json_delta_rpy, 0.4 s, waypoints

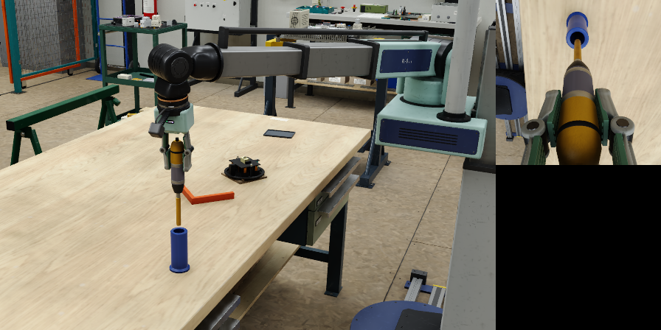R 465 762 1022, 3 -15 -99, 99 17 0, 30. Base. Camera -200 1900 1488, 38 -86 -34, -91 -41 2

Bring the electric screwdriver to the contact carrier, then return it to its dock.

{"arm": {"position": {"x": 0.1, "y": -3.3, "z": 3.1}, "grip": 0.00}}
